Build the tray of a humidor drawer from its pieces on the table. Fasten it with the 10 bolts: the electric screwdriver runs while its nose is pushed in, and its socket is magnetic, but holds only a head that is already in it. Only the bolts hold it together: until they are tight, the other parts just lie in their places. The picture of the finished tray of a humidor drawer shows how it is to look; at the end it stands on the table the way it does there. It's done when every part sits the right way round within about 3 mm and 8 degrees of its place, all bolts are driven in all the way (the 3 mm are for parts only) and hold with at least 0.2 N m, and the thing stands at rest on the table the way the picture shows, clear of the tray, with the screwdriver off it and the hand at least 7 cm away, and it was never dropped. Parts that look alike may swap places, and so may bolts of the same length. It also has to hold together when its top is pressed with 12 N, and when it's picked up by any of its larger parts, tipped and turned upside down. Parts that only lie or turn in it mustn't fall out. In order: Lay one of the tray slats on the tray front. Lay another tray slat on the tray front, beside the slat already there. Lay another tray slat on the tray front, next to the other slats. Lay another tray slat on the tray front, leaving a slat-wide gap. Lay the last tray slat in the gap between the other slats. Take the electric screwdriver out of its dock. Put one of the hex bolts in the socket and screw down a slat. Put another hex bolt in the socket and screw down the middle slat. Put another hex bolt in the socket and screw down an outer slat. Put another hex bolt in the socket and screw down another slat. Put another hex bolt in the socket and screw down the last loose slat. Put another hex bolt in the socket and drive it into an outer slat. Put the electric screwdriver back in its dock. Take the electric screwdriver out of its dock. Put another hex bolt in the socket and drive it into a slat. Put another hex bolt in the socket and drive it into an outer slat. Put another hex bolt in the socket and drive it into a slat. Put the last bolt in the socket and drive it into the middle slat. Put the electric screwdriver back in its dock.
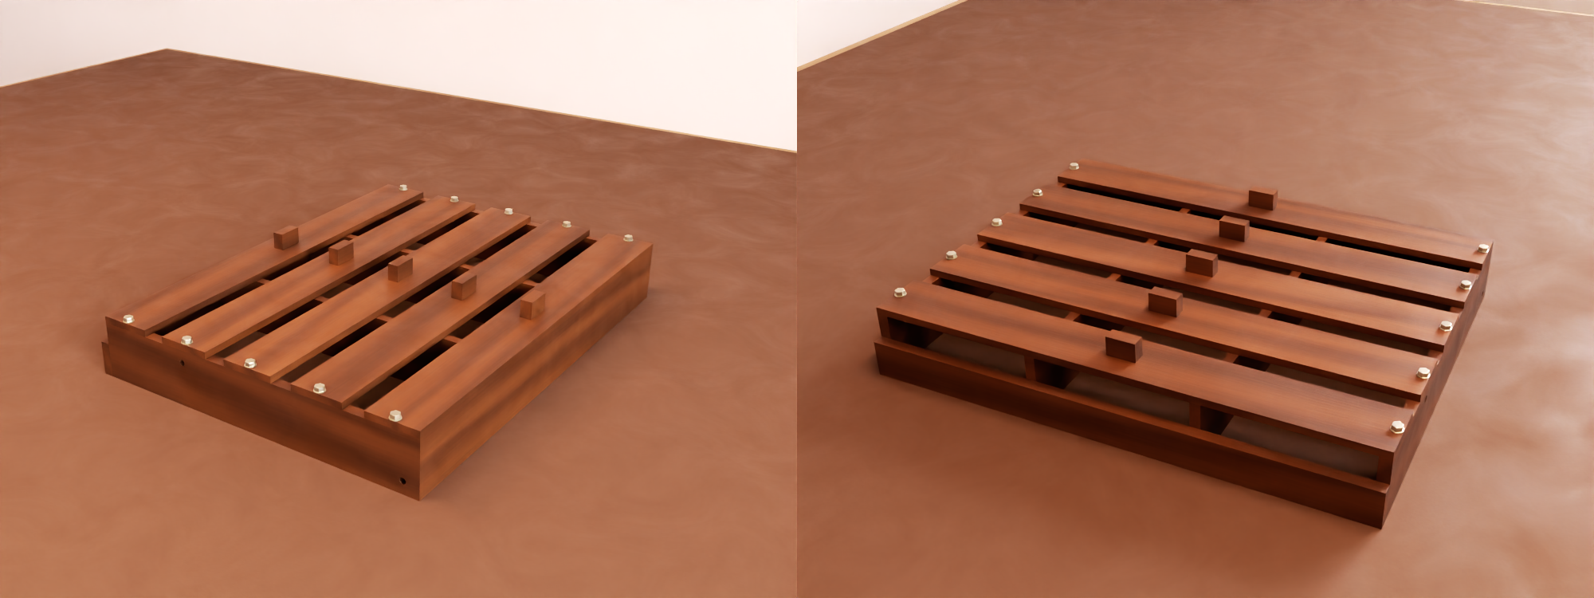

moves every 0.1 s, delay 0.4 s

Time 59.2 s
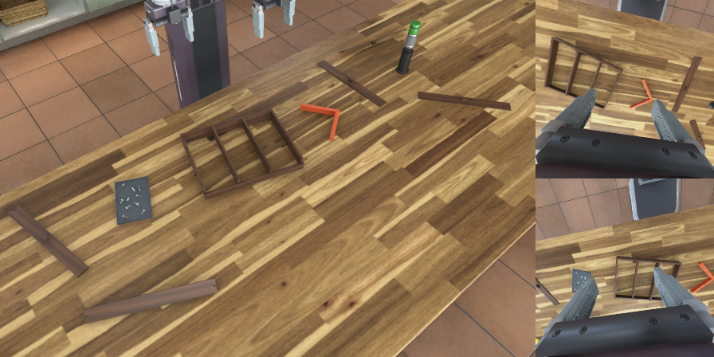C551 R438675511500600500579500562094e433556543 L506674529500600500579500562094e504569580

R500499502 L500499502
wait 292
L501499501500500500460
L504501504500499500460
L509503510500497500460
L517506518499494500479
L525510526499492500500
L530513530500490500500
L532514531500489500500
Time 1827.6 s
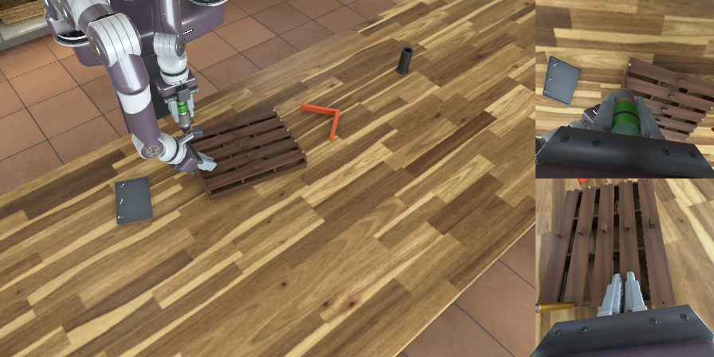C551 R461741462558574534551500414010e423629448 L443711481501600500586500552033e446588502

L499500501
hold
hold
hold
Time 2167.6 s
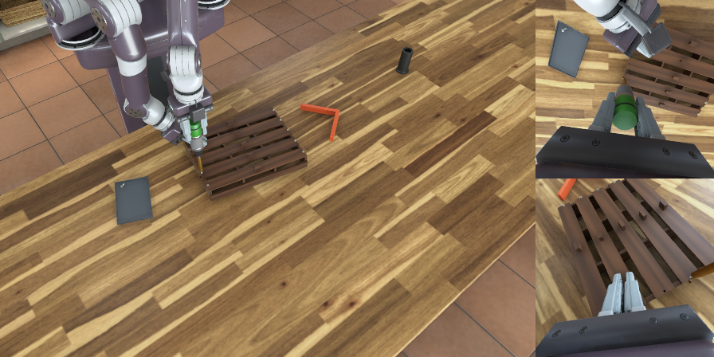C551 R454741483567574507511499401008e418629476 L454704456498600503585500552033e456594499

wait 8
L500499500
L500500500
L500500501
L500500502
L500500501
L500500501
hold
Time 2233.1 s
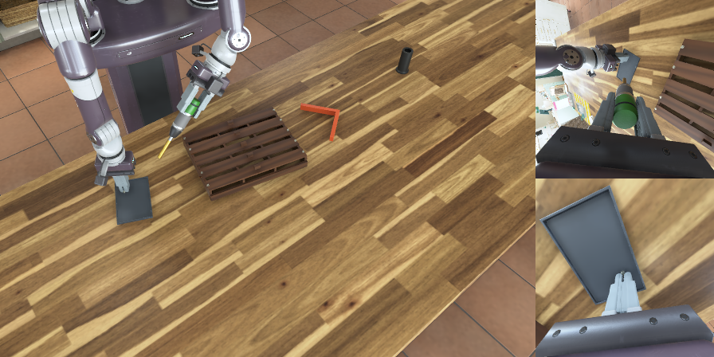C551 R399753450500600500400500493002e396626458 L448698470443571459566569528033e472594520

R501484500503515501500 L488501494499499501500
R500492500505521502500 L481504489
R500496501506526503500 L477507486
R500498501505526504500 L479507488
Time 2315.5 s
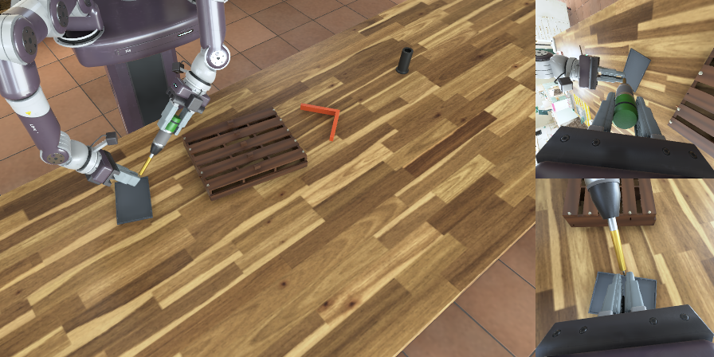C551 R412734442559578522551486415009e378620434 L436704461444571458566569529033e465601515

R517498504498496499500 L507490491516502490500
R529499506497493498500 L507493492517502490500
R538500507496491497500 L508493493517502490500
R544500506496490497500 L508495494516502490500
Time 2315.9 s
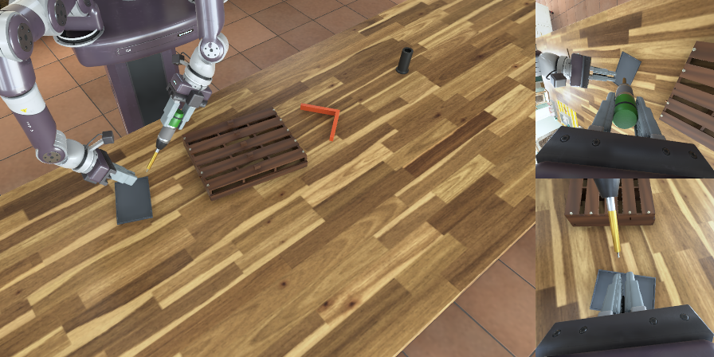C551 R411733442558578523551486415009e377618435 L439700461450582473573557538033e464593511

R547500506496490497500 L508496498512501488500
R547500507495489496500 L509496506507500486500
R546500508495489495500 L510495515501499485500
R546499507496490495500 L511495521496498485500
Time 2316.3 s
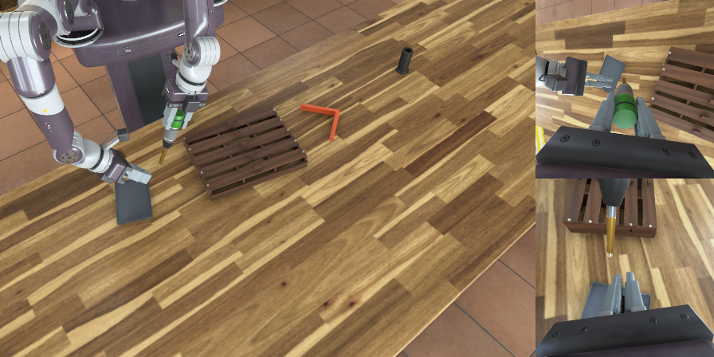C551 R422733443558577525559481421009e387619435 L442697457462592499581534547033e461591503

R546498505496490496500 L510497522494498486500
R545499504495490496500 L508501519495499489500
R540503504496491496500 L504504513497499493500
R530508503497494496500 L502505506
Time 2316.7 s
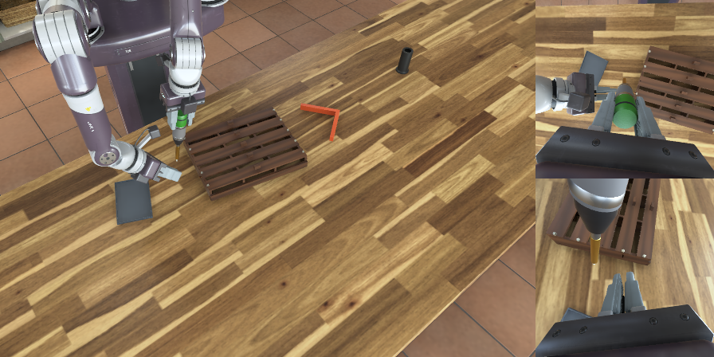C551 R442733446557576530570474433009e405621439 L446696459481598510586512550033e457590502

R517511501498496497500 L500503501
R506512501 L499501501
R501510502
R500507502
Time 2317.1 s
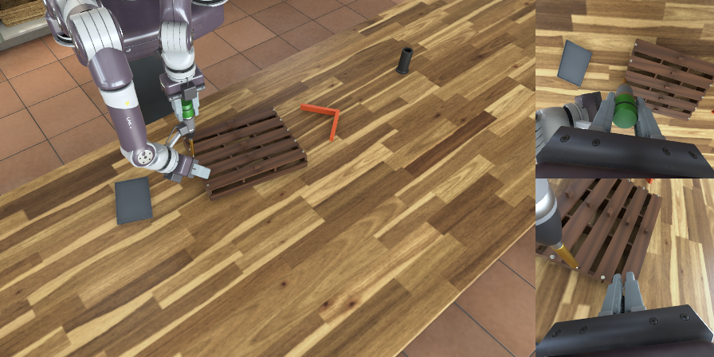C551 R461734448557575534577466446009e418624445 L449697466498600502586501552033e454585508

R500504502
R500503501
hold
hold
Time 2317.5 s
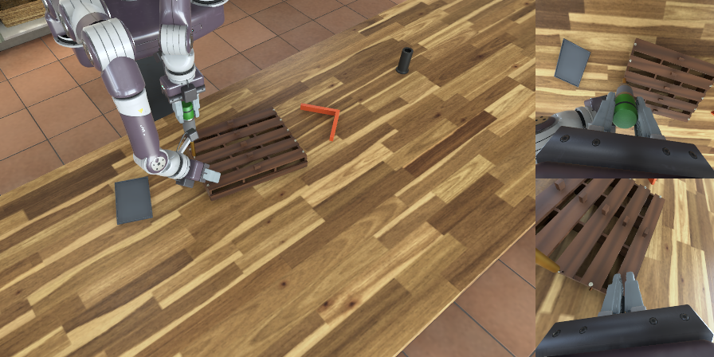C551 R466739448557574535578464449009e421630445 L449698466498600502586501552033e454585507

hold
hold
hold
hold
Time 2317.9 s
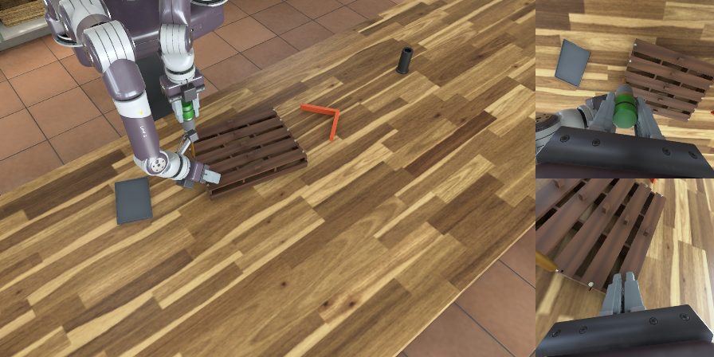C551 R466740448557574535578463449008e421631445 L449698466498600502586501552033e454585507

hold
hold
hold
hold
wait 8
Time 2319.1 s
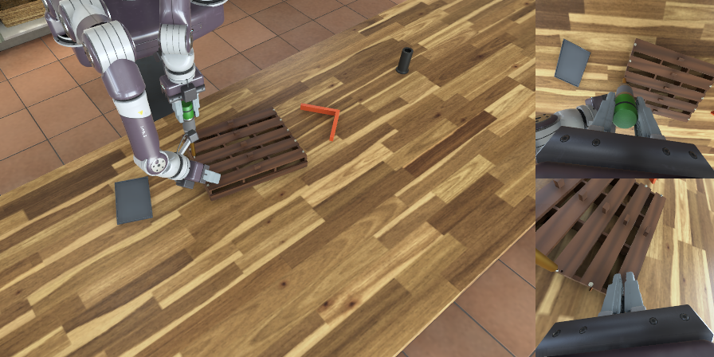C551 R466740448558574535578464449009e421631445 L449698466498600502586501552033e454586507

hold
hold
hold
hold
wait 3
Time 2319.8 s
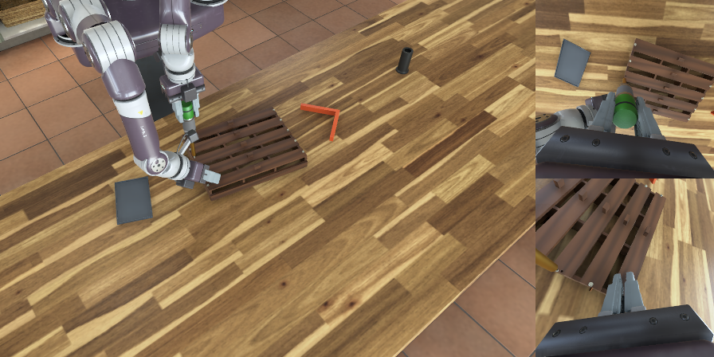C551 R466740448558574535578464449009e421631445 L449698466498600502586501552033e454586507

hold
hold
hold
hold
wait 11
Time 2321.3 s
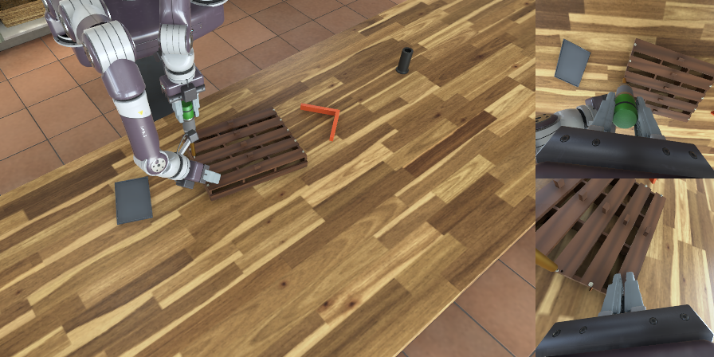C551 R466740448558574535578464449009e421631445 L449698466498600502586501552033e454586507

hold
hold
hold
hold
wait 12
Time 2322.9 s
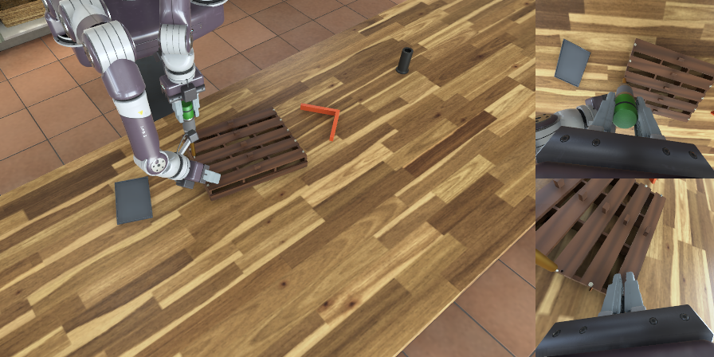C551 R466740448558574535578464449009e421631445 L449698466498600502586501552033e454586507

hold
hold
hold
hold
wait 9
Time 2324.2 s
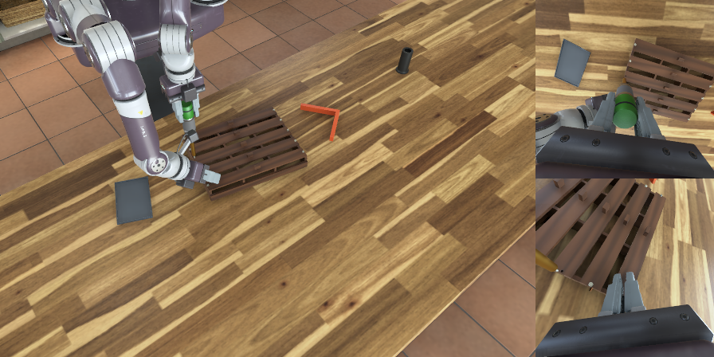C551 R466740448558574535578464449009e421631445 L449698466498600502586501552033e454586507

hold
hold
hold
hold
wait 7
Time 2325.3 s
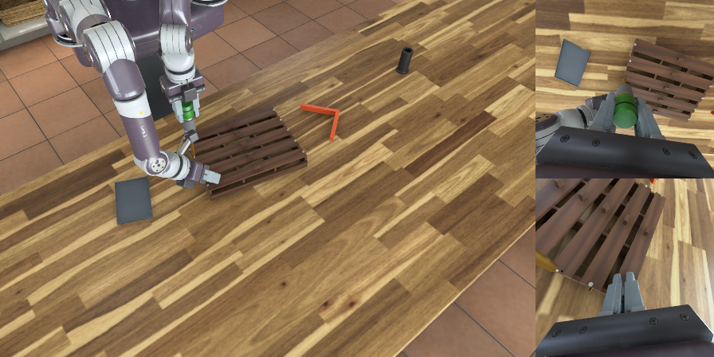C551 R466740448558574535578464449009e421631445 L449698466498600502586501552033e454586507

hold
hold
hold
hold
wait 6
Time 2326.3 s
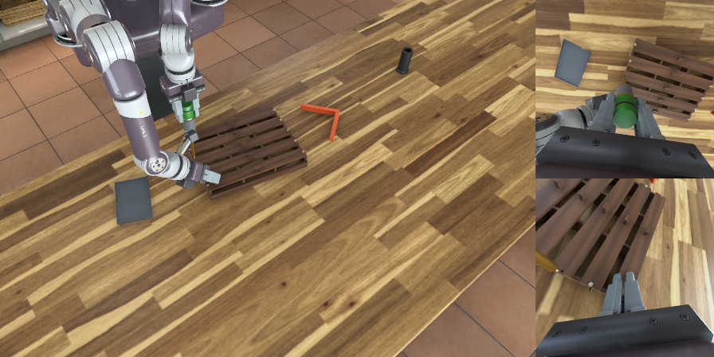C551 R466740448558574535578464449009e421631445 L449698466498600502586501552033e454586507

hold
hold
hold
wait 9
L500499502
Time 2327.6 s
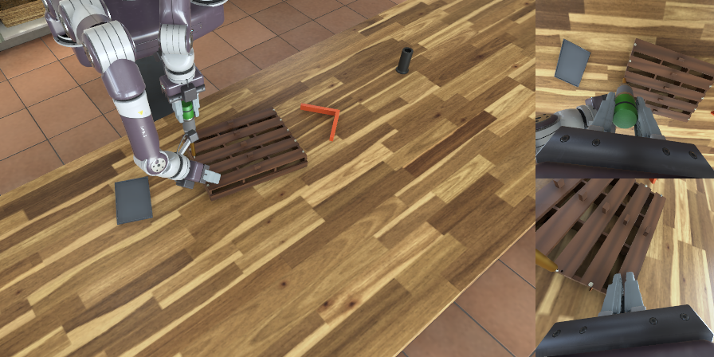C551 R466740448558574535578464449009e421631445 L449698466498600502586501552033e454586507

L501501503
L501504503
L501507503
L501507503
L500506503
L500504503
L500502502
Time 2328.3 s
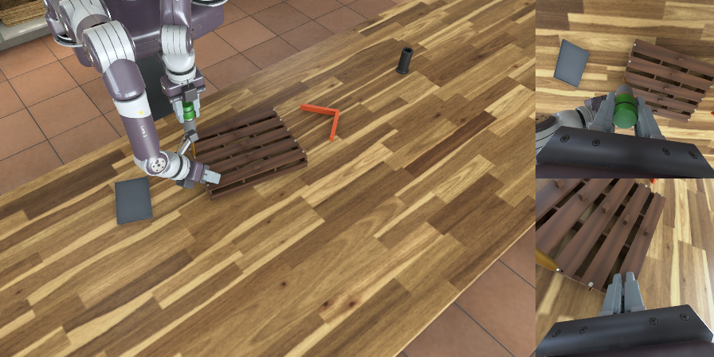C551 R466740448558574535578464449009e421631445 L449699467498600502586501552033e454586507

hold
hold
hold
hold
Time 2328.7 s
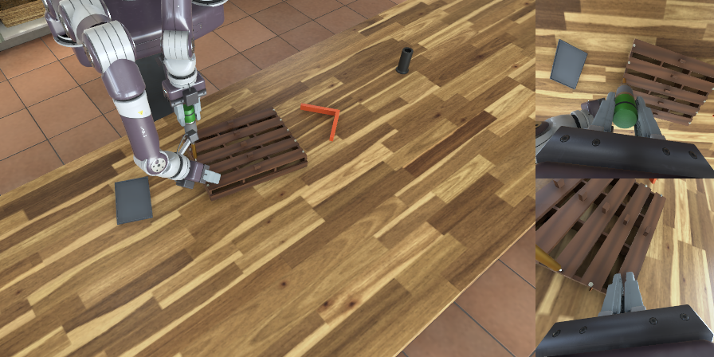C551 R466740448558574535578464449009e421631445 L449702468498600502586501552033e454588506

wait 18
L500498500
hold
hold
L500499501
hold
hold
hold
hold
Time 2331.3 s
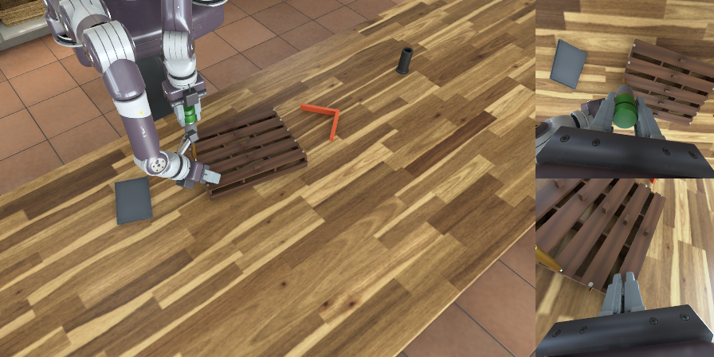C551 R466740448558574535578464449009e421631445 L449703468498600502586501552033e454588505

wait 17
L500499500
L500501500
L500501500
hold
hold
hold
hold
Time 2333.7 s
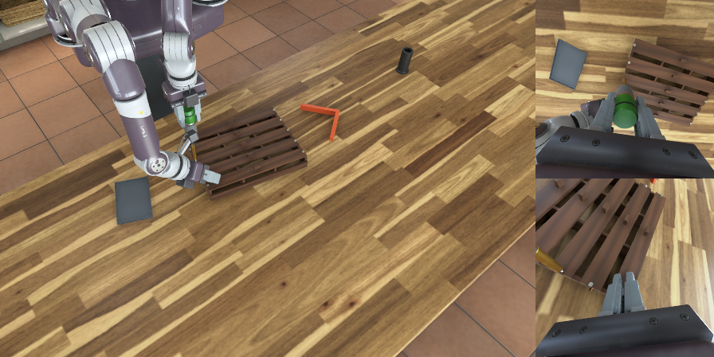C551 R466740448558574535578464449009e421631445 L449703468498600502586501552033e454588505

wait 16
L500499501
L499500501
L499500502
hold
L499498502
L499499502
hold
L500500502
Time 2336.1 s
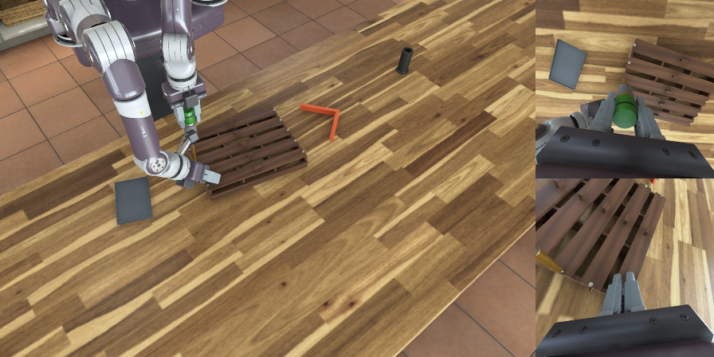C551 R466740448558574535578464449009e421631445 L449704468498600502586500552033e453589505

L500501502
hold
L500499502
hold
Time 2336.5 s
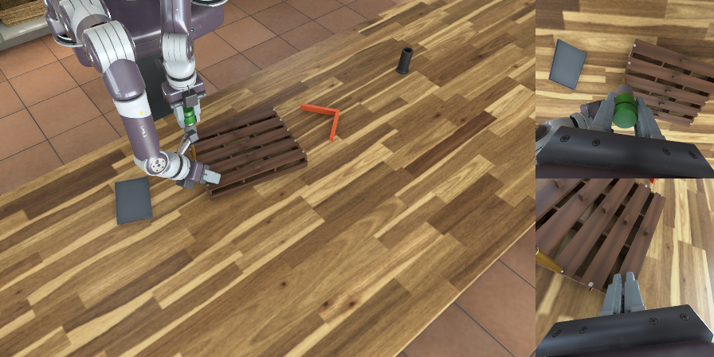C551 R466740448558574535578464449009e421631445 L449704468498600502586500552033e453589505

L500498501
hold
hold
hold
